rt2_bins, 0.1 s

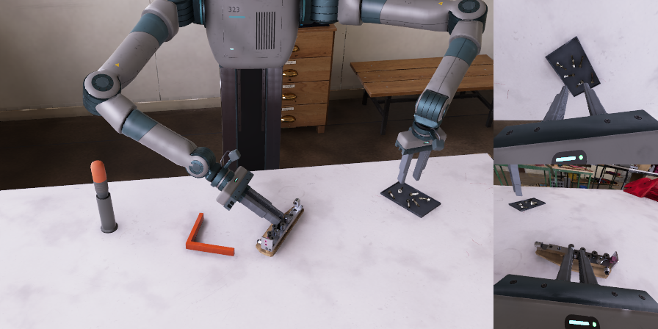R 663 57 43, 33 80 -50, 93 -38 0, 15. L 505 458 61, -13 -4 -99, 29 -96 0, 40. Base. Camera 1829 -33 1032, -82 1 -57, 1 100 -1

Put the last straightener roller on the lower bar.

0 128 128 127 128 128 128 229 128 128 128 128 128 128 176 128 128 128
